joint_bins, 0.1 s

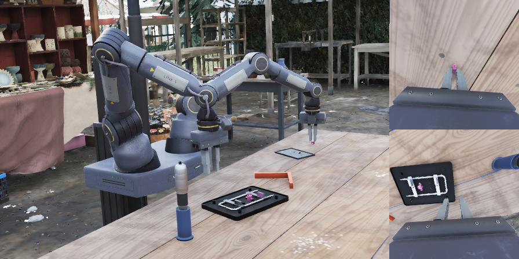R joints 20 25 31 107 -38 60 45, 433 -214 143, 2 0 -100, -25 -97 0, 26. L joints 52 48 -11 52 -3 63 -131, 368 700 27, 0 0 -100, 96 29 0, 9. Torso joints 457. Base. Camera 1277 -1429 583, -58 79 -21, 81 58 -6

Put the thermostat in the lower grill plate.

128 128 128 128 128 128 128 60 128 127 128 128 128 130 128 0 128 128 128 128
